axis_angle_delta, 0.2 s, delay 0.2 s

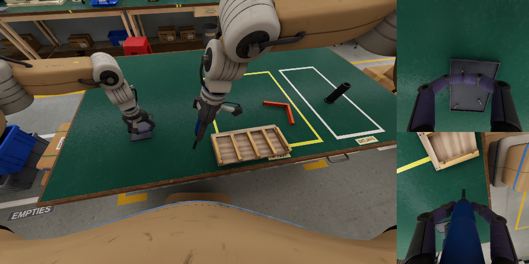R 339 -4 161, -3 19 -98, -98 17 6, 24, tips 0 -20 146, 0 21 147. L 427 247 14, 0 0 -100, -30 95 0, 0, tips 0 7 129, 0 -7 130. Base. Head 0 57. Camera 98 1 531, 54 0 -84, 0 -100 0

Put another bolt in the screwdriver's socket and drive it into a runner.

right position: 0.1 0.0 0.3; gripper: 0.9; thumb: 0.0 2.7 -1.3; index: 0.0 -3.9 -2.2
left position: -0.7 -0.8 0.1; rotation: 0.03 0.02 1.00 4.8; gripper: 0.0; thumb: 0.0 -0.2 -0.1; index: 0.0 0.4 -0.3
